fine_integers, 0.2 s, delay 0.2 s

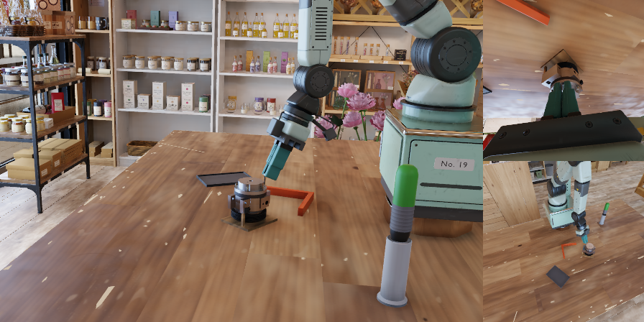R 363 61 111, 36 17 -92, -40 92 2, 6. Camera 312 1167 430, 10 -96 -26, -99 -11 3
36264,6141,11118,-5569,26822,1380,610

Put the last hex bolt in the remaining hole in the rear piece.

36237,6187,10832,-5532,26851,1664,500
